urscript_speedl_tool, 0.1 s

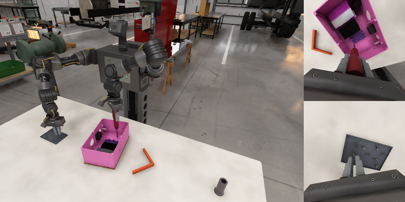R -591 801 852, 0 100 0, -100 0 -7, 9. L -188 620 804, 0 100 0, -56 0 83, 35. Base. Camera 838, 2 53 85, 100 -4 0

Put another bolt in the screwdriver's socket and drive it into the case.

speedl(in_tool([0.002, 0.000, 0.007, 0.00, 0.00, 0.00]), a=5) # right
rq_move(233) # right
speedl(in_tool([0.003, -0.002, 0.007, 0.00, 0.00, 0.00]), a=5) # left
rq_move(204) # left
set_base([0.000, 0.000, 0.00])
